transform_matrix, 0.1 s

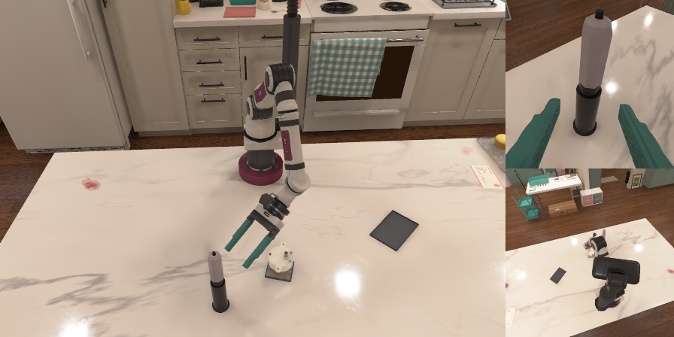R 515 -82 156, 55 -66 -50, -77 -64 0, 61. Camera 1133 -48 964, -77 1 -64, 3 100 -2
matrix: 0.323 -0.768 0.553 0.515 -0.385 -0.641 -0.664 -0.082 0.865 0.002 -0.502 0.156; gripper: 0.061

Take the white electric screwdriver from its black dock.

matrix: 0.325 -0.765 0.556 0.517 -0.383 -0.644 -0.662 -0.084 0.865 0.002 -0.502 0.156
